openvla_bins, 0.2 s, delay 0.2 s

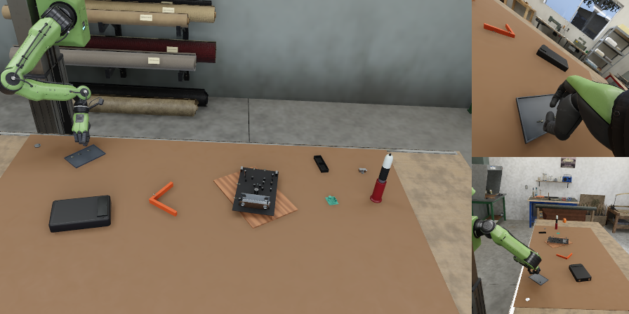R -659 -56 1936, -1 86 51, 6 51 -86, 3, tips 17 34 107, 18 60 107, 6 44 74, -10 40 66. Base. Camera 1953, 4 -80 -60

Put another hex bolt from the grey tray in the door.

128 128 128 128 128 128 9 128 128 128 128 128 128 128 128 128 128 128 128 128 128 128
